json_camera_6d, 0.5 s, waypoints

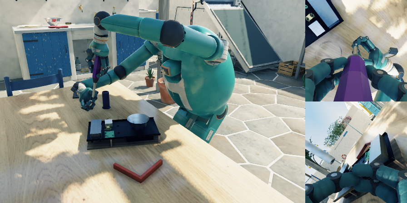R -290 10 1185, 52 36 -77, -56 83 2, 0, tips 0 -5 128, 12 4 129, -12 3 130. L -254 -134 1102, -24 81 53, -87 -42 26, 23, tips 0 20 145, 12 -20 146, -12 -20 146. Base. Camera 590, 1 -92 -39
{"right": {"position": [-0.290, 0.010, 1.185], "rotation": [-0.650, -0.422, -0.632, -0.555, 0.832, 0.016], "gripper": 0.000, "thumb": [0.000, -0.005, 0.128], "index": [0.012, 0.004, 0.129], "middle": [-0.012, 0.003, 0.130]}, "left": {"position": [-0.254, -0.134, 1.102], "rotation": [-0.439, 0.399, -0.805, -0.867, -0.424, 0.262], "gripper": 0.023, "thumb": [0.000, 0.020, 0.145], "index": [0.012, -0.020, 0.146], "middle": [-0.012, -0.020, 0.146]}, "base": [0.000, 0.000, 0.000]}

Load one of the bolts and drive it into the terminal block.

{"right": {"position": [-0.289, 0.010, 1.185], "rotation": [-0.650, -0.422, -0.632, -0.555, 0.831, 0.016], "gripper": 0.000, "thumb": [0.000, -0.004, 0.127], "index": [0.012, 0.002, 0.129], "middle": [-0.012, 0.002, 0.128]}, "left": {"position": [-0.255, -0.131, 1.106], "rotation": [-0.555, 0.338, -0.760, -0.797, -0.478, 0.370], "gripper": 0.008, "thumb": [0.000, 0.006, 0.140], "index": [0.012, -0.009, 0.142], "middle": [-0.012, -0.009, 0.142]}, "base": [0.000, 0.000, 0.000]}
